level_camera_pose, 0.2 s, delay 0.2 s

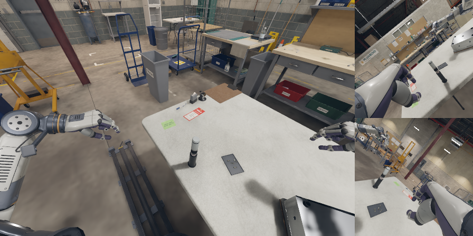R 512 390 275, -39 87 31, -68 -50 54, 15, tips 15 26 124, 15 68 125, 7 43 74, -10 40 66, -21 39 60. L -243 379 307, 47 87 18, -81 50 -32, 16, tips 14 -25 124, 16 -68 126, 7 -43 74, -10 -40 66, -22 -39 59. Base. Camera 1466, 0 70 72, 100 0 0
R628597319461587531432450554015t500500500i500500500m500500500r500500500l500500500 L439595327547587518419550468016t500500500i500500500m500500500r500500500l500500500 B500500500

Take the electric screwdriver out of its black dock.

R628597319461586531433450554015r500500499 L439595327546587518419550468016 B500500535
